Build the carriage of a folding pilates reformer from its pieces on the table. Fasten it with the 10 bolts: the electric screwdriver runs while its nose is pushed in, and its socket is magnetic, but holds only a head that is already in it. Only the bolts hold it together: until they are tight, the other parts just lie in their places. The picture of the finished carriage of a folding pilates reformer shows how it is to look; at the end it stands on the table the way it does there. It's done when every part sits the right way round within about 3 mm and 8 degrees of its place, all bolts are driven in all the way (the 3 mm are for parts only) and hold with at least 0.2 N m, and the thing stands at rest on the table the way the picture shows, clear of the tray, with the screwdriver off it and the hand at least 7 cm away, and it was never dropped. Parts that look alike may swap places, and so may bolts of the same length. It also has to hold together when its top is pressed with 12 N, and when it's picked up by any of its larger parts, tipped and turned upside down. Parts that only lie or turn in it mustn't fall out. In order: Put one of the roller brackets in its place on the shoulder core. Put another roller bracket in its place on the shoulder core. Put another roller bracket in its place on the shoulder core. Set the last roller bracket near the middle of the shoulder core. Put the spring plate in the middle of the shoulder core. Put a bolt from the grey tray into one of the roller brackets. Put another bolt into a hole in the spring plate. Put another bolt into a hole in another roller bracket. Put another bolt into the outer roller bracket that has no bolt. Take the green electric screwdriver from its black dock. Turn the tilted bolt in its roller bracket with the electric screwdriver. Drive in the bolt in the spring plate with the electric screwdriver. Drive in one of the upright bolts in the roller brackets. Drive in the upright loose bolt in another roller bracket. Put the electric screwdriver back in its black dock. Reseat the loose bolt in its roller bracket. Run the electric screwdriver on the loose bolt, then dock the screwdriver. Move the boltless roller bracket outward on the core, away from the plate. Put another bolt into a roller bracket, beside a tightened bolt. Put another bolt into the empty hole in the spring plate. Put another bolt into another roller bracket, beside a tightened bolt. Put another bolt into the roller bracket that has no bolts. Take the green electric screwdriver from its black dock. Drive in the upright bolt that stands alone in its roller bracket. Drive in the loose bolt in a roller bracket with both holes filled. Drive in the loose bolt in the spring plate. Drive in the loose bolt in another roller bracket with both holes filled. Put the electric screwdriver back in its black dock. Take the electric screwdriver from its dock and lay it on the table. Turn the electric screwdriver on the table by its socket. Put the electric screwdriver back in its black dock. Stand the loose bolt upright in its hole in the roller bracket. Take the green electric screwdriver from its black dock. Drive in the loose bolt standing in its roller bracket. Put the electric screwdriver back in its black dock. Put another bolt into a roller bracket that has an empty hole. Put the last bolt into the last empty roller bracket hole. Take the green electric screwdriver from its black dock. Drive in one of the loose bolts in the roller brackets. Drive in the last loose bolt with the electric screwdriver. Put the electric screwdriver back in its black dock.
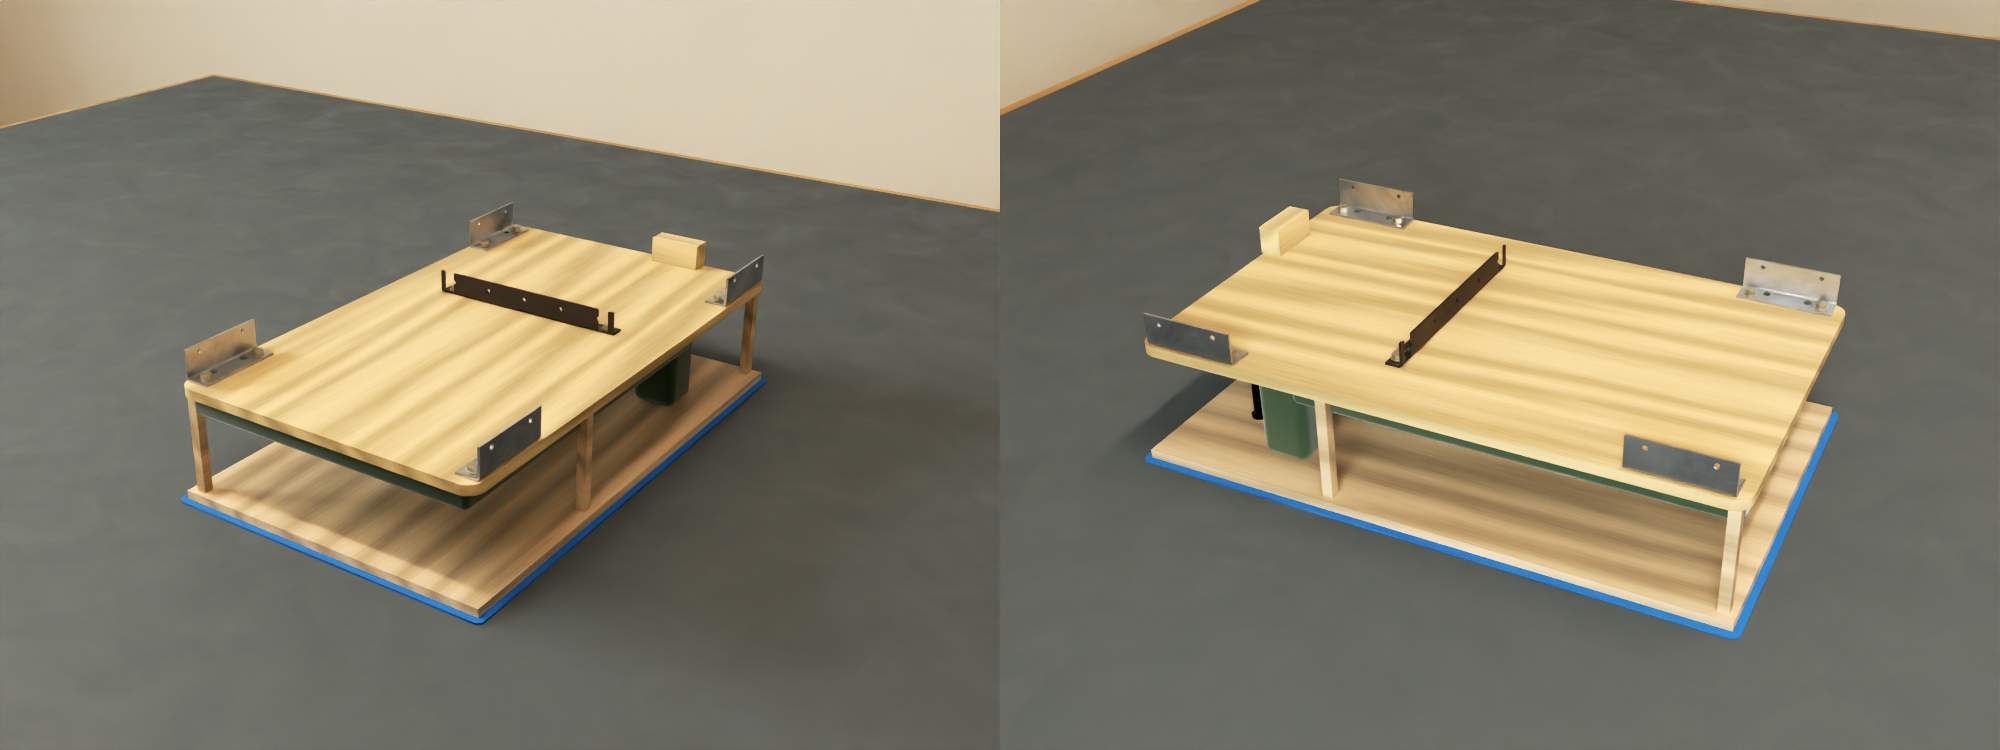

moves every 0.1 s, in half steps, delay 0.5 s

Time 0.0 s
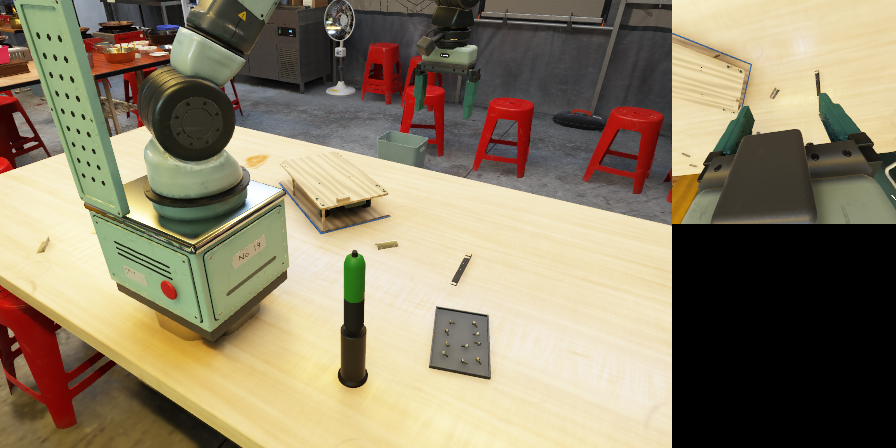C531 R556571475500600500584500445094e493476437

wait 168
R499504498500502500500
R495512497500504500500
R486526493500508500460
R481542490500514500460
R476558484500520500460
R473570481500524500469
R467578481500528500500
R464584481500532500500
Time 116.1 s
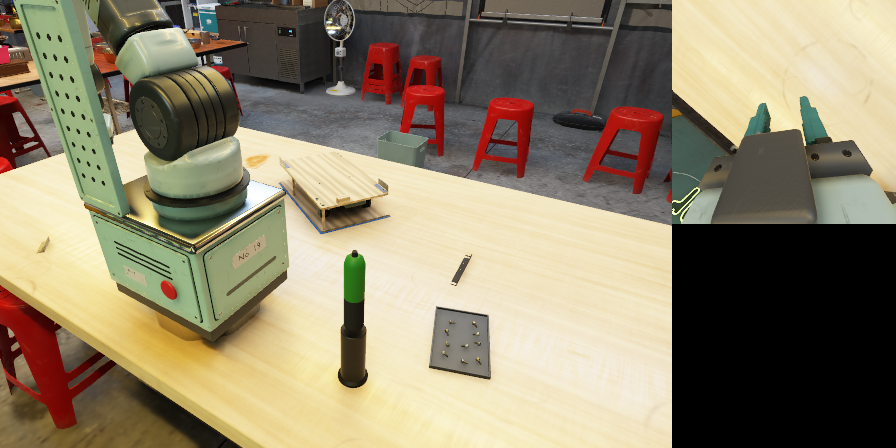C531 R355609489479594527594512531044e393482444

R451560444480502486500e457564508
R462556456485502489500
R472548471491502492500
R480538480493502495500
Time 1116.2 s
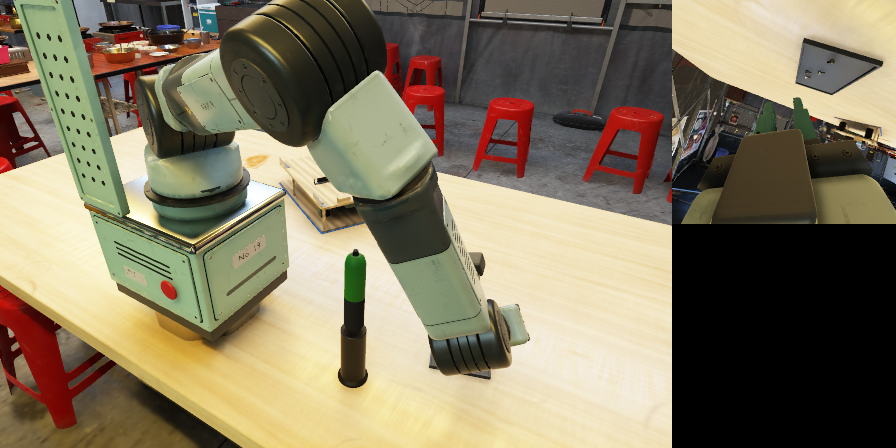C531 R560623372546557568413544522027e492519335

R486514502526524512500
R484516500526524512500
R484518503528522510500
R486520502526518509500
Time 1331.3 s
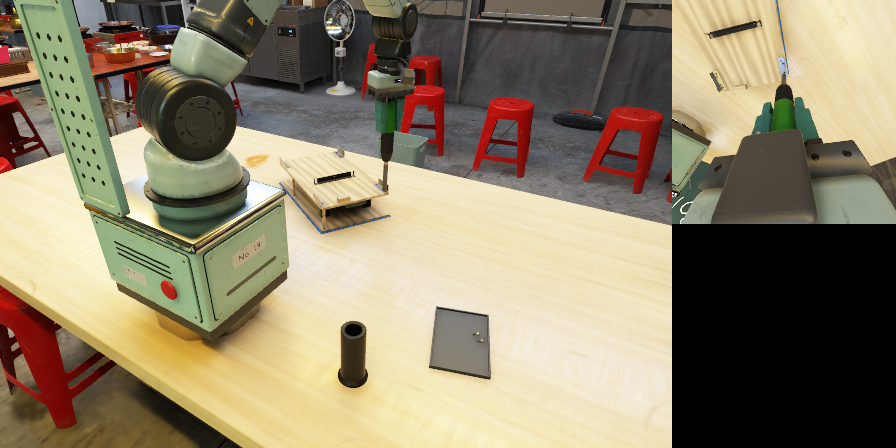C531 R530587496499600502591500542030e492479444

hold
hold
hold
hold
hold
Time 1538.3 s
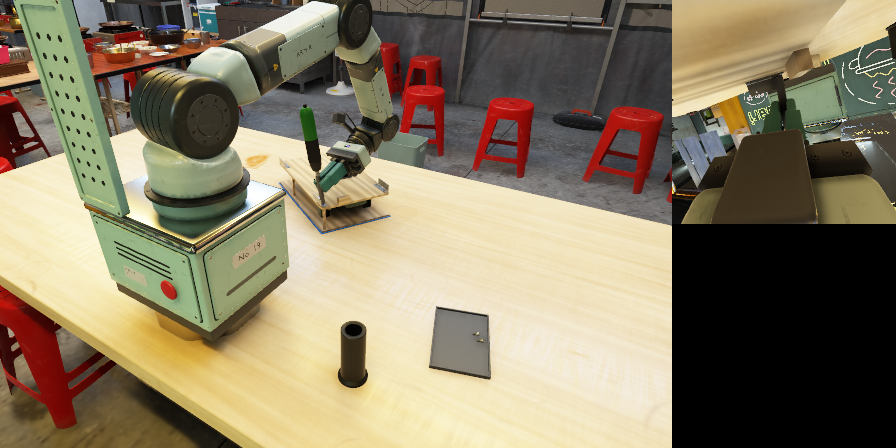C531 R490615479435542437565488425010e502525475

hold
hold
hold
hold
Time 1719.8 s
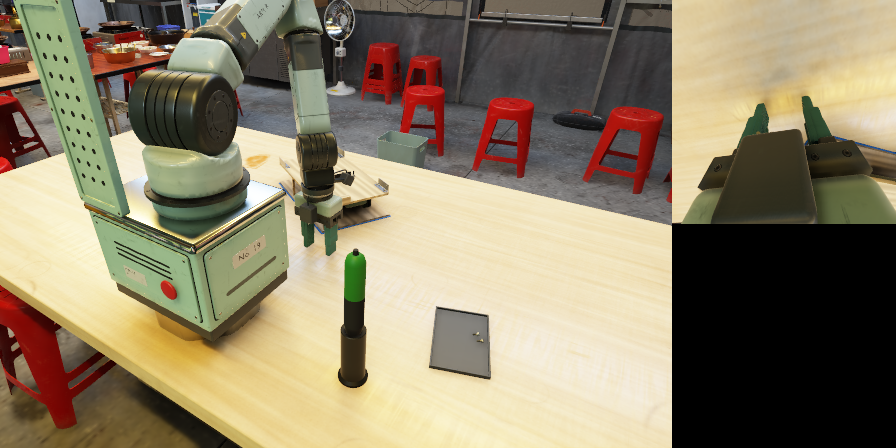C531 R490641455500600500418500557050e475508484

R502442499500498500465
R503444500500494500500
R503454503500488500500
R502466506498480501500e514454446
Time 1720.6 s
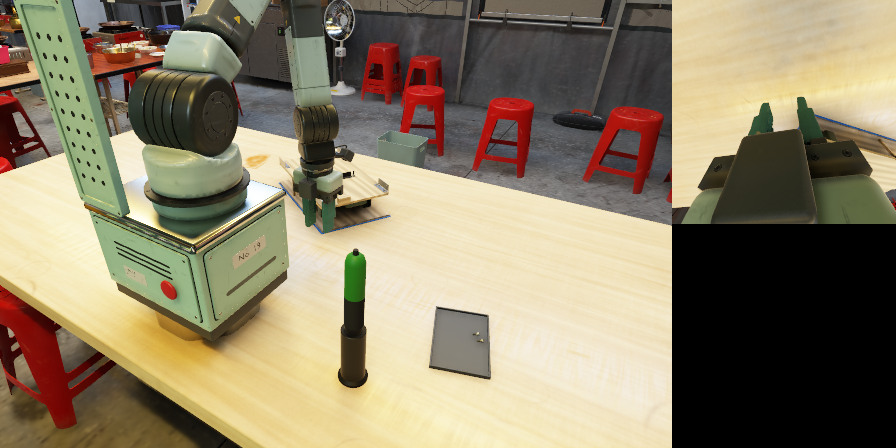C531 R491625455500600500416500554022e475487468

R506496513500462500500e511494485
R506496513500460500500
R508496512500460500500
R506498510498462501500
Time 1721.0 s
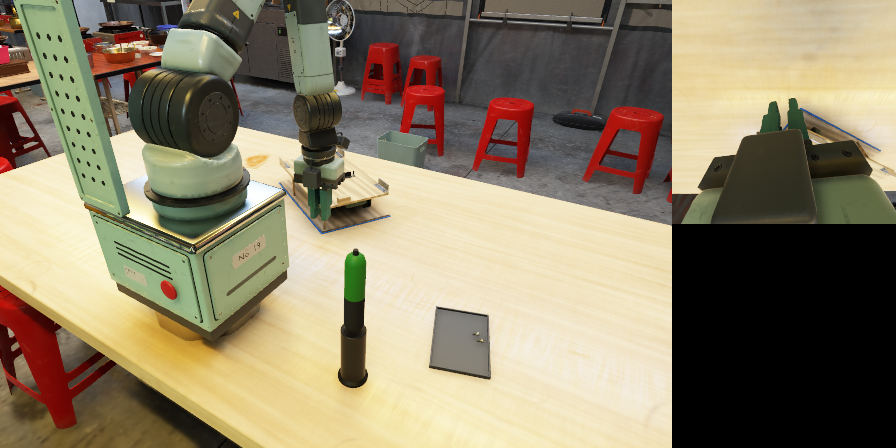C531 R492622457500600500406500533015e477483463

R508498512498462501500
R508496512500462500500
R506494510500460500500
R506494510500460500500
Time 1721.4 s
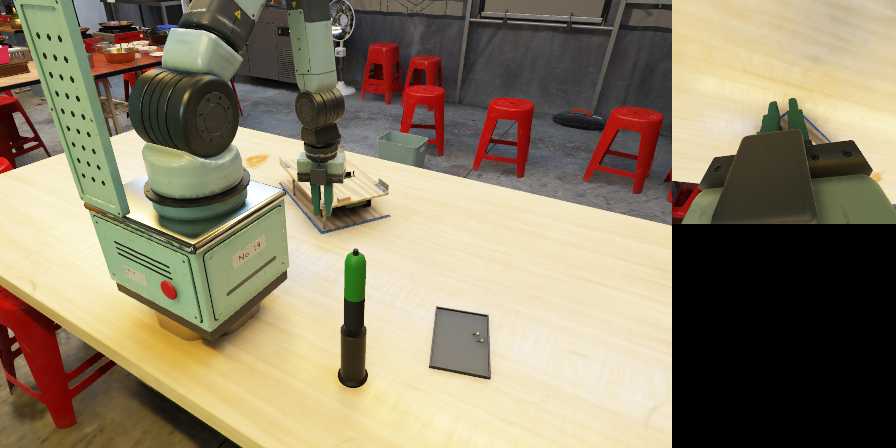C531 R493621460500600499400500505015e478482460

R505496512500460500500
R506496510500462500500
R506496510498462501500
R506496510498462501500
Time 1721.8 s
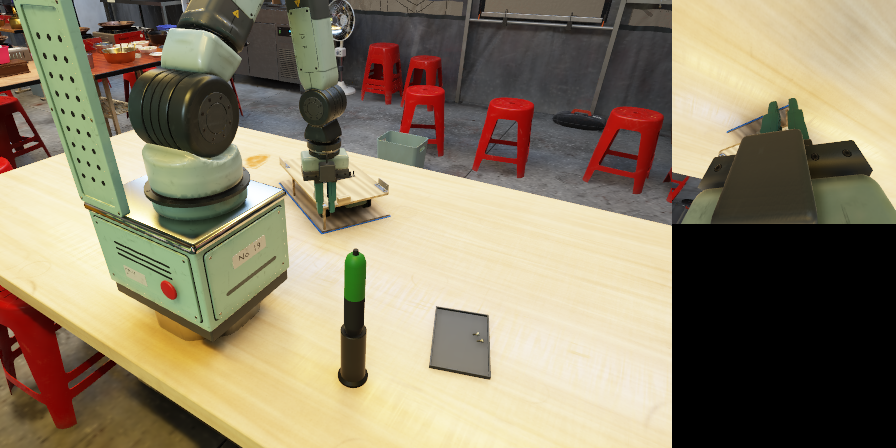C531 R494620462500600499403500478015e476482462

R505496512500462500500
R506496510500462500500
R509496511500462500500
R509496511498460501500
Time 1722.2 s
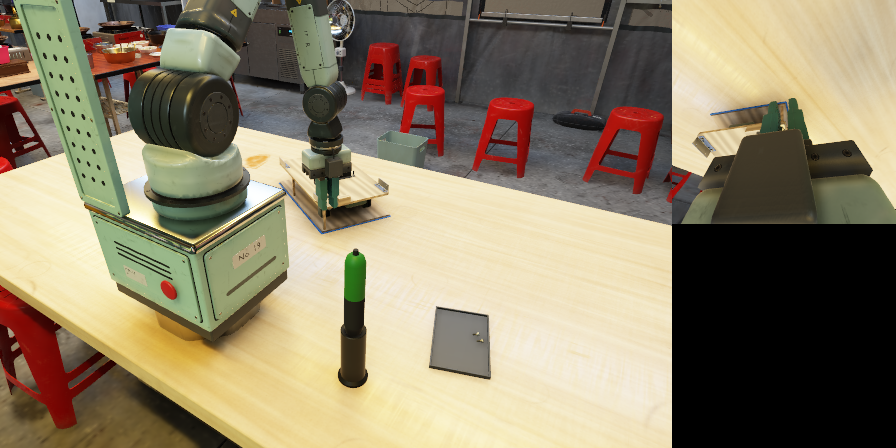C531 R495619464500600499413500451015e474481463

R508494512498462501500
R506496510500462500500
R506496510500462500500
R508496512500460500500
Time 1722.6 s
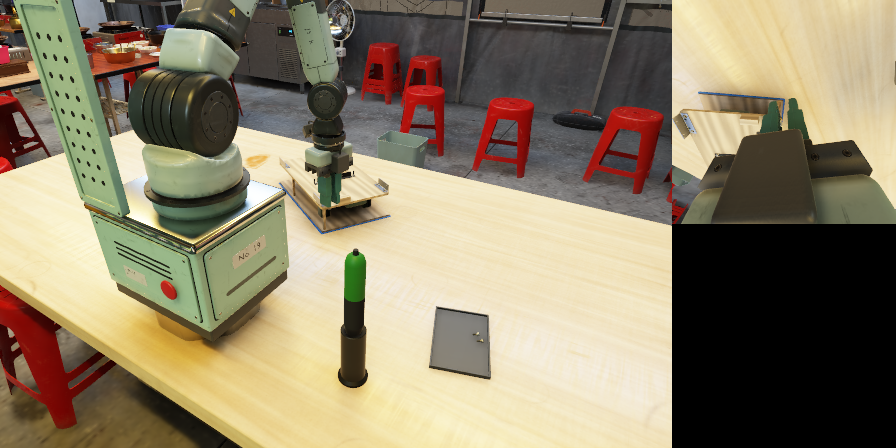C531 R497618466500600498430499429015e473481463

R508496512498460501500
R506496510498462501500
R506496510500462500500
R506496513500462500500
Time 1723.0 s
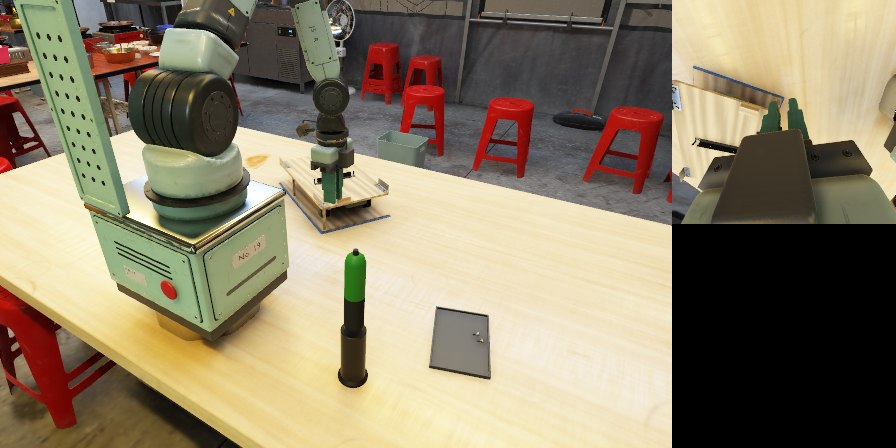C531 R498617468500600498452499412015e473481463

R506496513498462501500
R505496512498462501500
R506496510501462502500
R506496513501462502500
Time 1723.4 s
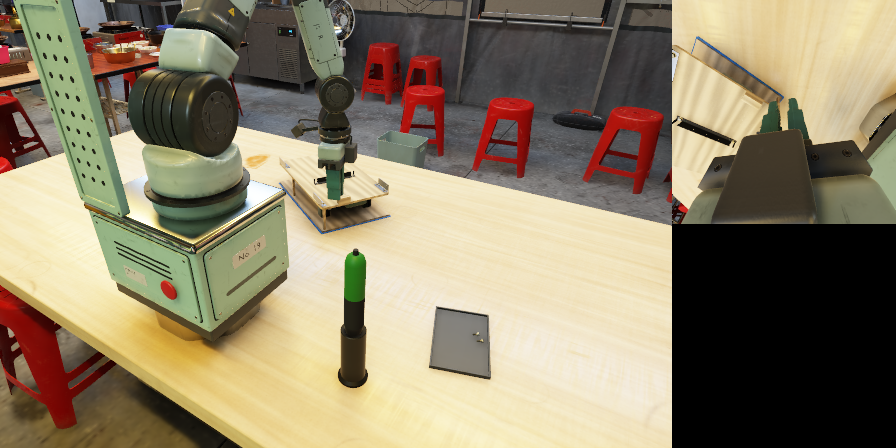C531 R500616471501600498479498402015e473481463

R506498513498462501500
R506498510498462501500
R508496509500462500500
R508496509500460500500
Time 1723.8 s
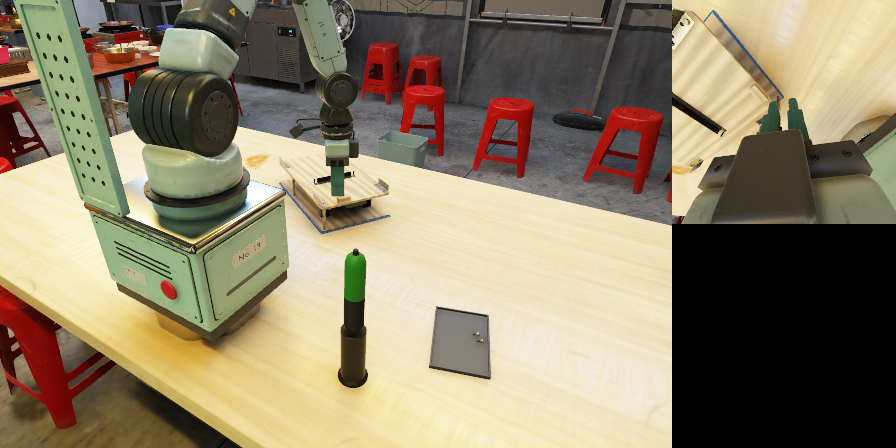C531 R501615473501600498507498400015e473481462

R506496510498460501500
R506496510498462501500
R505496512500462500500
R506494513500462500500
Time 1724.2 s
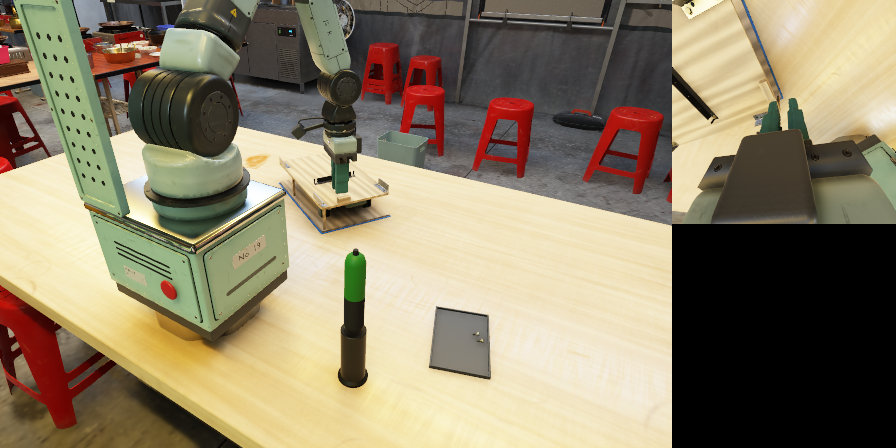C531 R502615476501600497534497406015e475481462

R508494512498462501500
R509496511498462501500
R509496511498462501500
R506496510500462500500
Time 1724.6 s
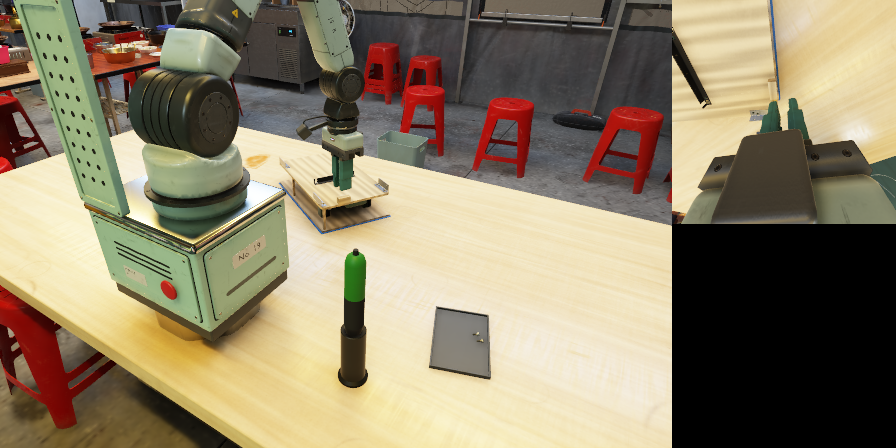C531 R504614478501600497560497420015e476481461

R505496512501462502500
R506496510500462503500
R506494510498462501500
R505496512498462501500
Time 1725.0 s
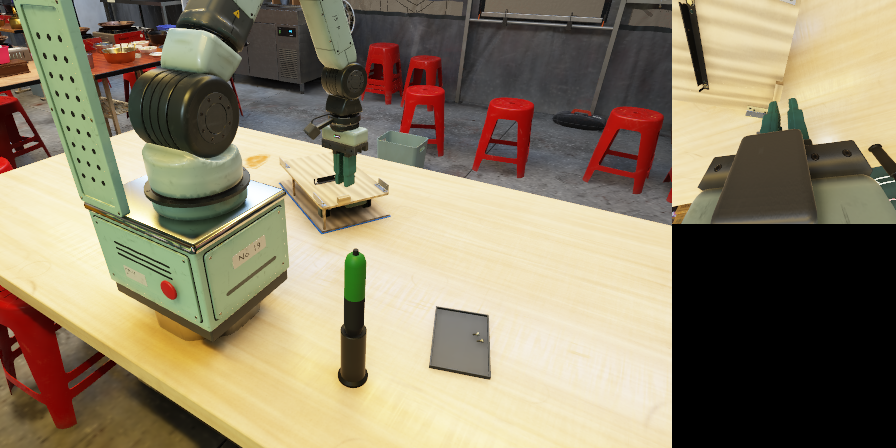C531 R505613480501600496580497439015e477481460

R506496513500460500500
R506498510500460500500
R508496509498462501500
R507498508498462501500
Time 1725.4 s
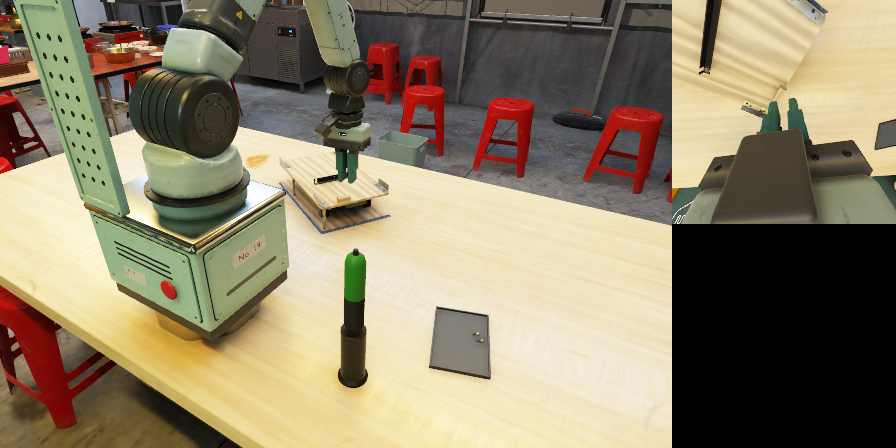C531 R507612483501600496593498464015e479481459

R504500507498462501500
R498502504498460501500
R494502502498462501500
R490502498500462503500
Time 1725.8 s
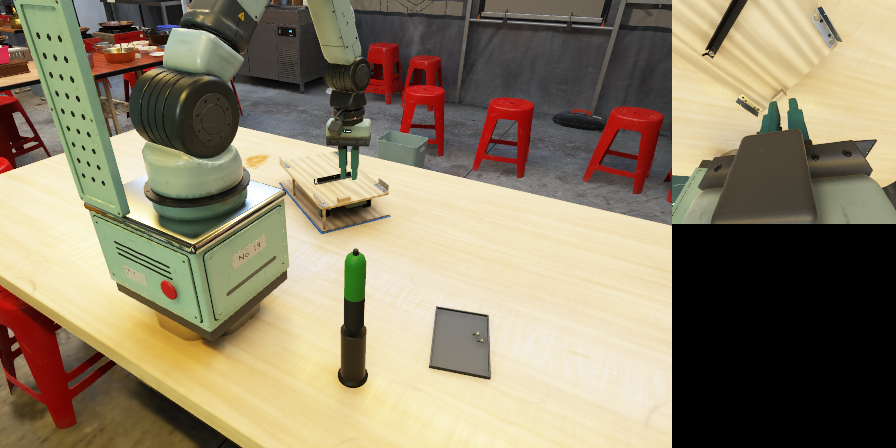C531 R508611485501600496600498491015e481481458

R489504494500462503500
R489504494500462500500
R490506495500462500500
R489504496498460501500
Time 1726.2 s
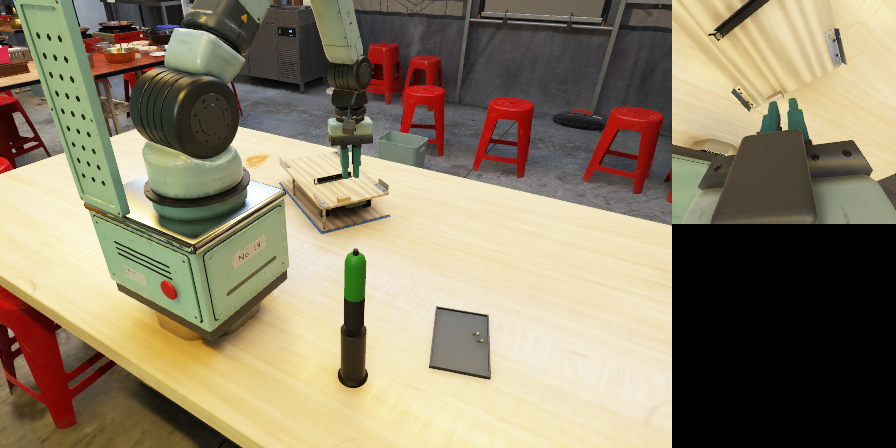C531 R508611486502600495598499520015e483481457

R489506496498460501500
R487506498498462501500
R488506495498462501500
R489506494498462501500
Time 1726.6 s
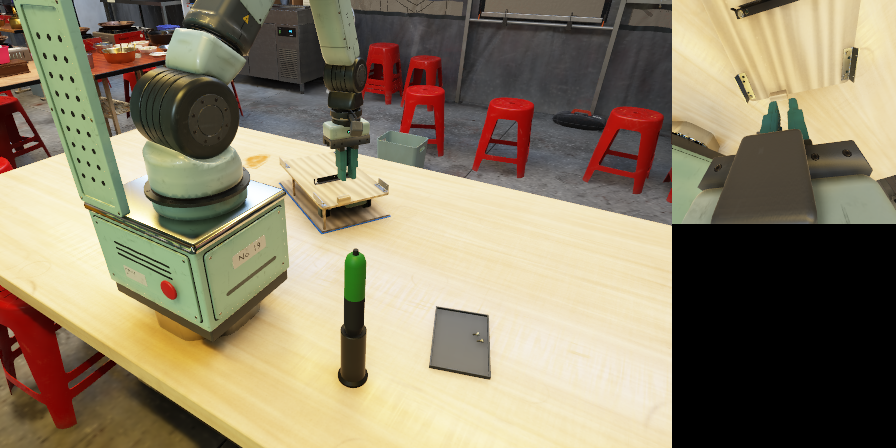C531 R506612485502600496589500546015e484481456

R490504495500462503500
R489504494500462503500
R486504493498462501500
R486506493498460501500
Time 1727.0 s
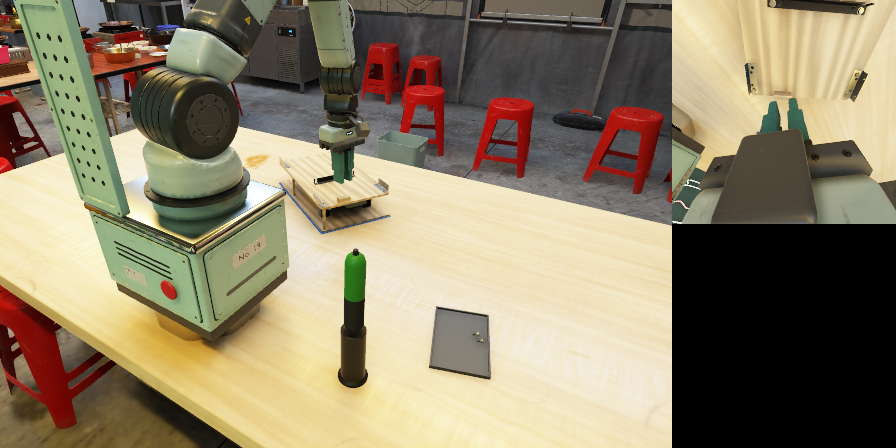C531 R503614484502600495572502569015e485481455

R488506495498462501500
R489506494498462501500
R490504495498464501500
R495502497498476501500
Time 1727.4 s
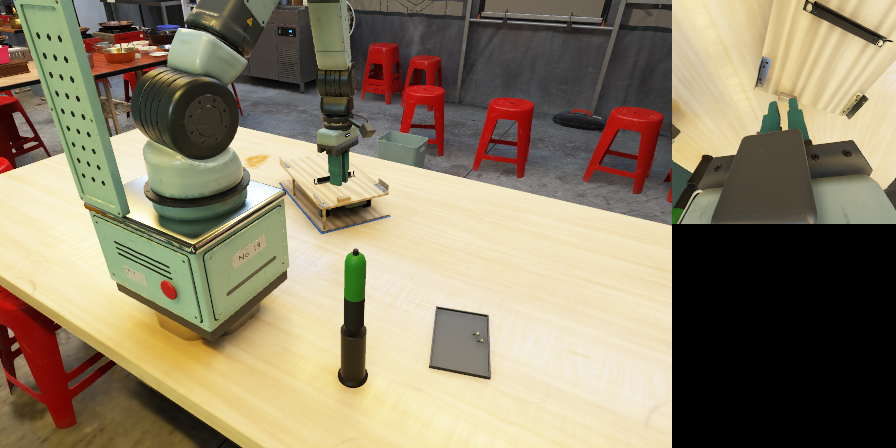C531 R501614483502600495551503586015e487482454

hold
hold
hold
hold
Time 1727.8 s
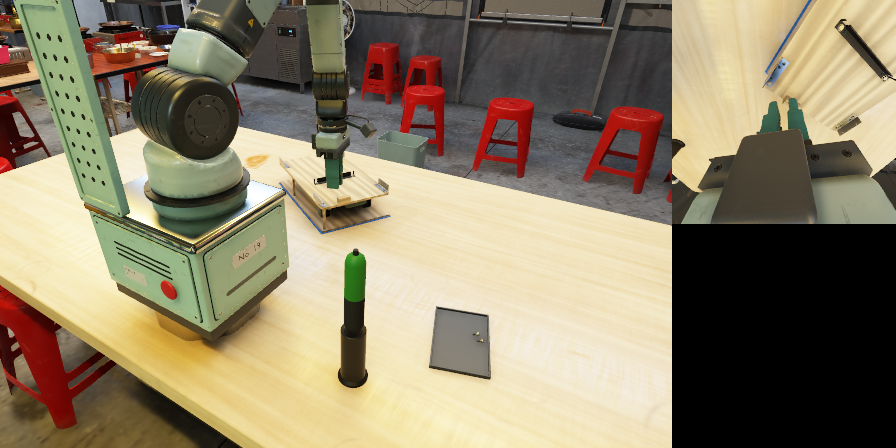C531 R499616481502600495525505597015e487482454

hold
R498500501501498502500
R494502500501484502500
R490504495500470500500
R489506494498464501500e495500507
R489506494498462501500
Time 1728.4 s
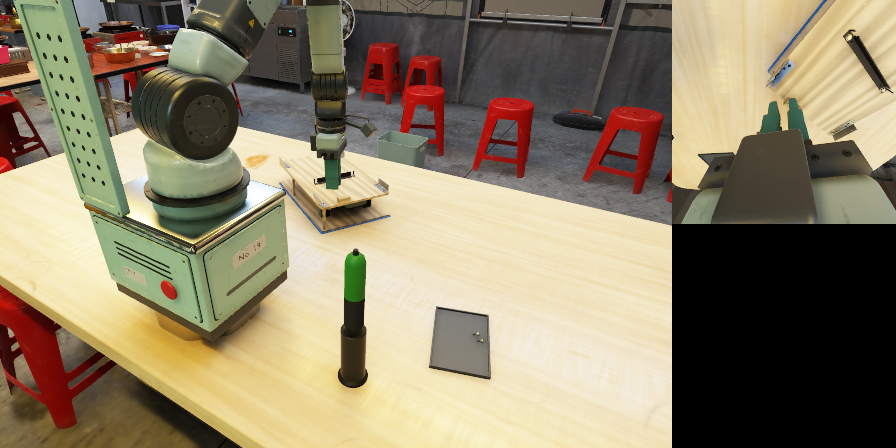C531 R498616481502600494522505598015e488482454

R490508498498466501500
R490510498498470501500
R495514497498476501500
R496518495500482500500
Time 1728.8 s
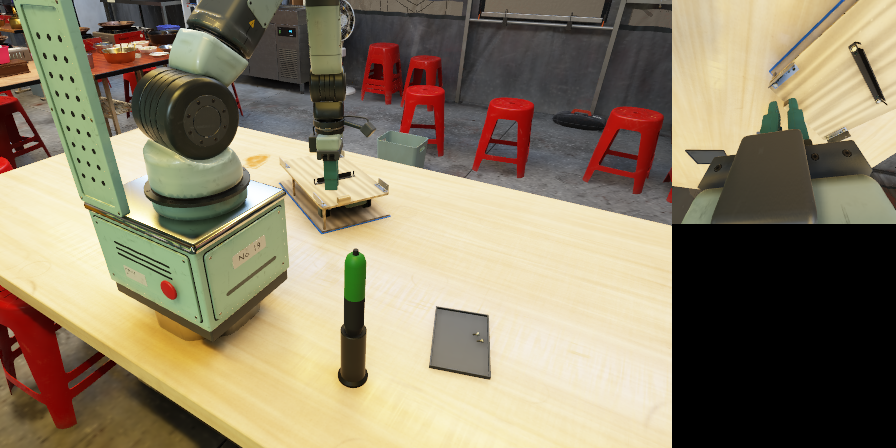C531 R497616481502600495504505600015e488482454

R499520498500490500500
R500518500
R500514500
R500510500
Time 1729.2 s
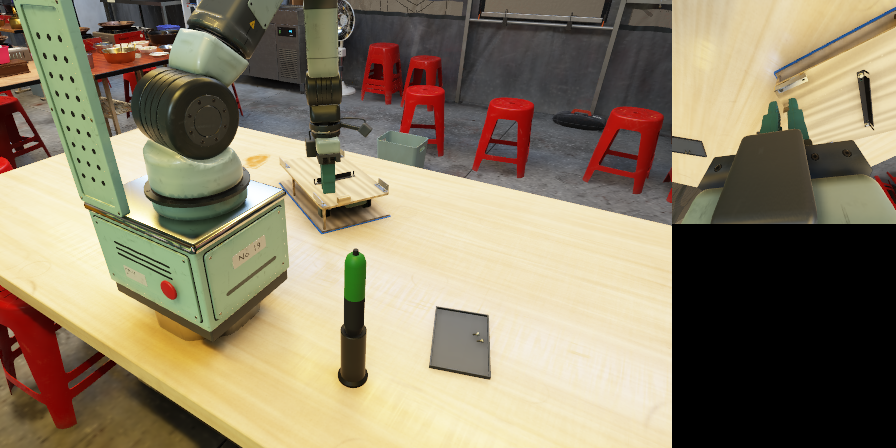C531 R495619480503600494482506598015e488483456

hold
hold
hold
hold
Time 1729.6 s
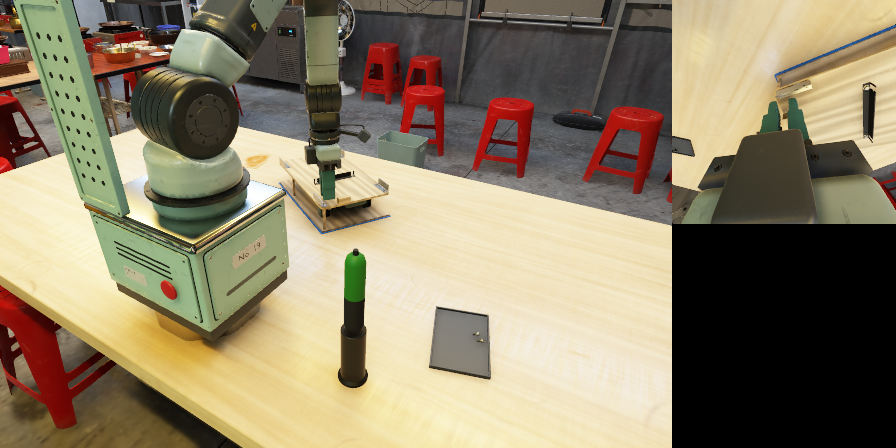C531 R495622480503600494477506597015e488486459

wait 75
R500500500500500500496
hold
R499504498
R499506498
R499508498
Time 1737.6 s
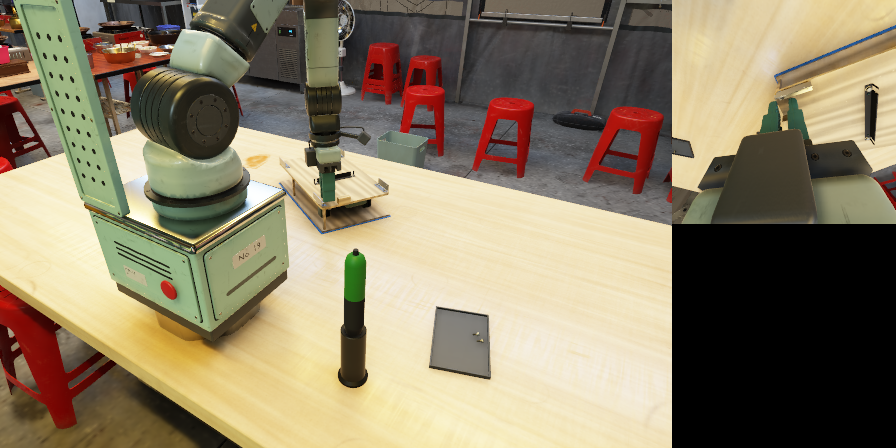C531 R495623480503600494478506597015e488486459

R499508498
R500508497
R502506499
hold
